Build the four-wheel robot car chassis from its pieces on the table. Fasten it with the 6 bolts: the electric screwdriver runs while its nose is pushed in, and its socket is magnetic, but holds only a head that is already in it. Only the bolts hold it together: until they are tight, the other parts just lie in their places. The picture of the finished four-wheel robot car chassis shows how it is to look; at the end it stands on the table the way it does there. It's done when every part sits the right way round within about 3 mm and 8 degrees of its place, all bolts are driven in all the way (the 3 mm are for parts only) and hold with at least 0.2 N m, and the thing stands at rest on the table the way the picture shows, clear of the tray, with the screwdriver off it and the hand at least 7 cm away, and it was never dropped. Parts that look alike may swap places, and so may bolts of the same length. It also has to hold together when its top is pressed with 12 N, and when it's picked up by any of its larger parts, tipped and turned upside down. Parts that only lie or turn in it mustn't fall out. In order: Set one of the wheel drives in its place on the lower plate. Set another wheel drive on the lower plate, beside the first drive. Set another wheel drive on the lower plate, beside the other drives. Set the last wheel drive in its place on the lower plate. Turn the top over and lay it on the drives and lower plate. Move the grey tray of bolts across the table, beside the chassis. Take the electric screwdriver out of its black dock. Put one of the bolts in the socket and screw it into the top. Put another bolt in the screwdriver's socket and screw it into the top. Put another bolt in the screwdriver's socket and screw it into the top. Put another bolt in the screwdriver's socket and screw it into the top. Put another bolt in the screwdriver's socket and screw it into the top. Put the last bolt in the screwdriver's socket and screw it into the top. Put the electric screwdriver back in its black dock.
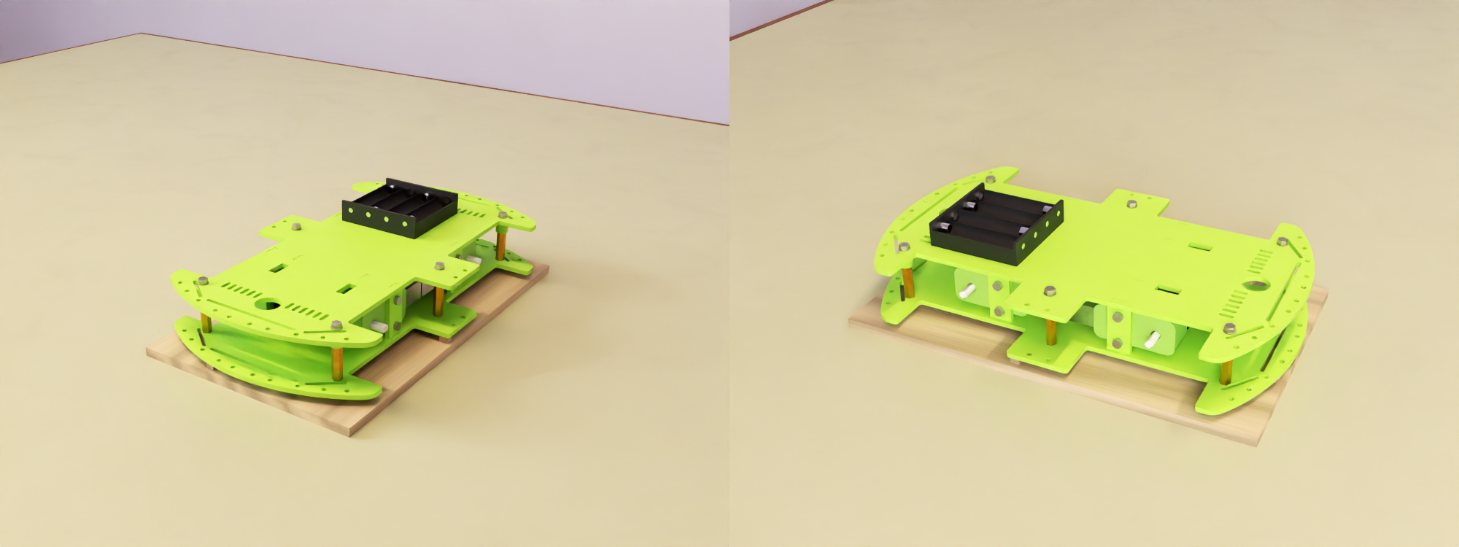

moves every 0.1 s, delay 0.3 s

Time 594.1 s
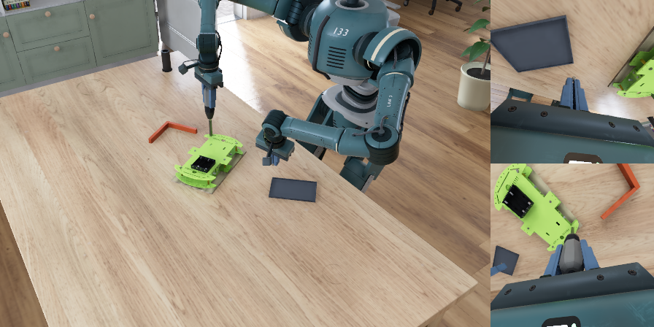C538 R472708603497600498446500584031e477632675 L524733555505592538419481556002e588676497

L471499510503528523500
L472500509501528523500
L472499510501528525500
R500505501 L471499510500528526500
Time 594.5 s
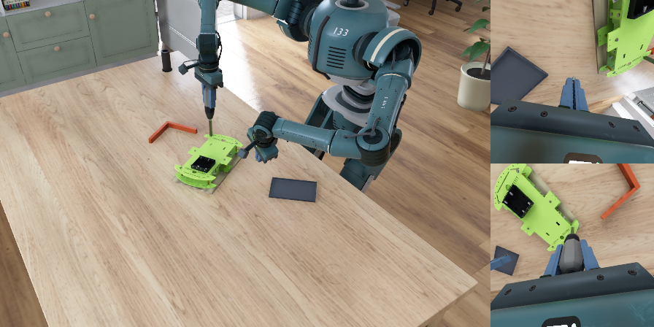C538 R472708603497600498446500584031e477632675 L512733559493589545458456580002e583679500

L470499509498528527500
L470499509497527527500
R500506501 L471499509496526527500
L472499508495525527500
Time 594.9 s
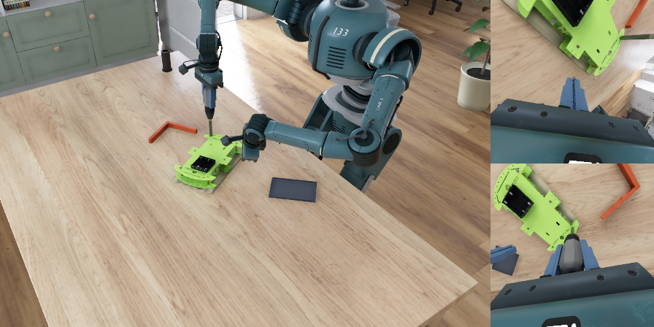C538 R472709603497600498446500584031e477632675 L500732563482583552511449585002e579683504

L472499508495524527500
L473500508494523527500
L474502508494521526500
L481509507495515519500
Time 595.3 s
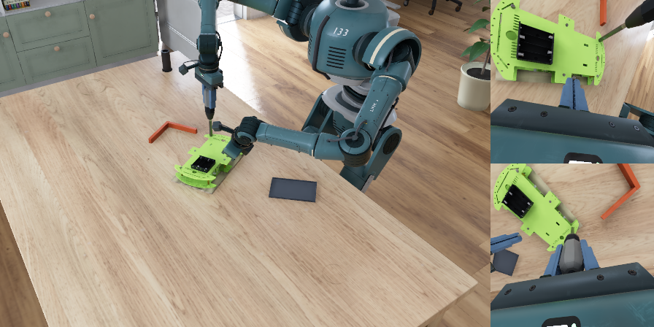C538 R472709603497600498446500584031e477632675 L488732567470577557559468574002e574686508

R500506501 L488515505496509512500
L494517502498504506500
L498515501
L499510500
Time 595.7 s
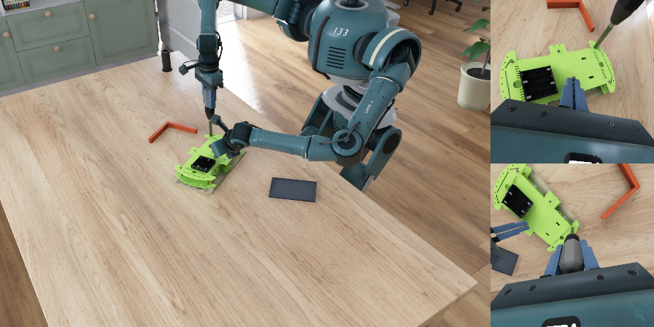C538 R472709603497600498446500584031e477632675 L478734571462570561583496556002e570690513

R500506500 L499506500
hold
hold
R499505501
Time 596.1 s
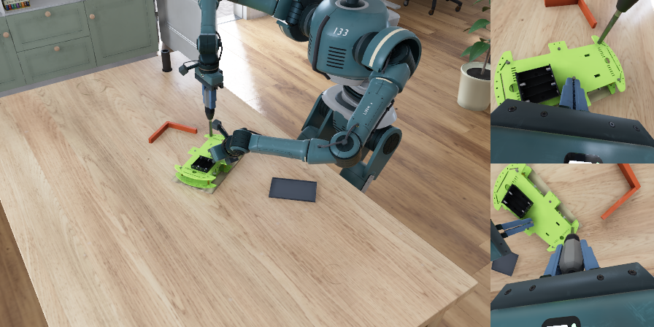C538 R472709603497600498446500584031e477632675 L477739571461569561584500554002e570693516

hold
hold
hold
hold
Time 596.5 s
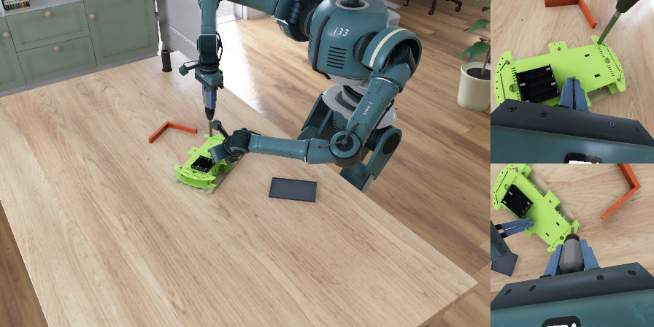C538 R472709603497600499446499584031e477632675 L477739571461569561584500554002e570693516

hold
hold
hold
hold
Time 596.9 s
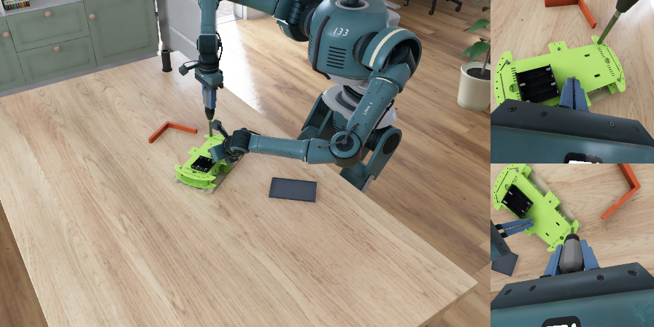C538 R472709603497600498446500584031e477632675 L477739571461569561584500554002e570693516

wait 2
R500504501
R499501501
R499494501e502494501
R500485500
R504476495499502499500 L500503499
R511472487497506497500 L501501500
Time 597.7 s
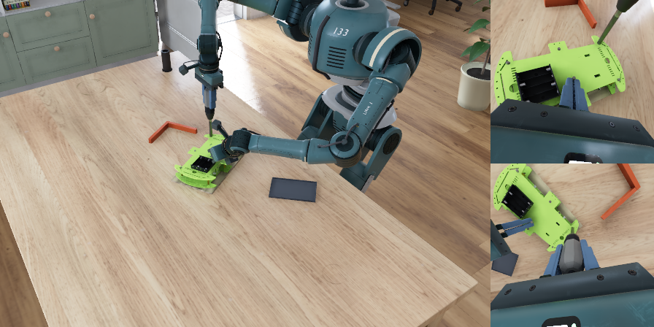C538 R472709603497600498446500584031e477632675 L477739571461569561584500554002e570693516

R519478477494511495500 L502496499
R528485465490517492500 L505488497
R535489457488521489500e499497483 L513484491499500500500
R538491454488522487500 L525488483498500499500
